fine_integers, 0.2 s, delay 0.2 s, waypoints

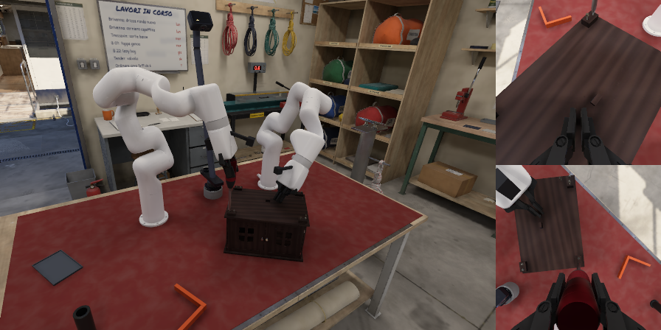R 407 -135 363, 22 22 -95, 70 -72 0, 36. L 437 78 204, 1 -60 -80, -100 0 -1, 7. Camera 1111 -556 762, -74 52 -42, 55 83 5
40747,-13550,36314,-27704,-11270,-4354,3634,43676,7813,20421,18567,-18573,6197,739

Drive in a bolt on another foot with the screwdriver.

40472,-13604,36314,-27682,-11261,-4480,2668,43328,7782,19222,18625,-18602,6111,859
